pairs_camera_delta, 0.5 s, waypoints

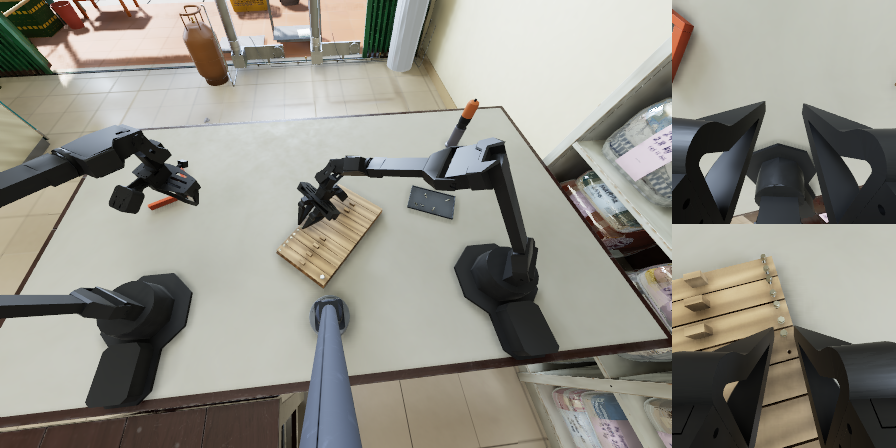R -99 0 715, -51 75 41, -66 -65 38, 18. L -385 -60 615, 0 49 87, 92 35 -19, 34. Head -6 60. Camera 652, 0 -50 -87

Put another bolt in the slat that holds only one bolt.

R: position x=+3 y=-14 z=-22 rotation rx=-0.8 ry=+1.6 rz=+0.2 grip=-7 | L: position x=+0 y=+0 z=+0 rotation rx=+0.0 ry=+0.0 rz=+0.1 grip=-1
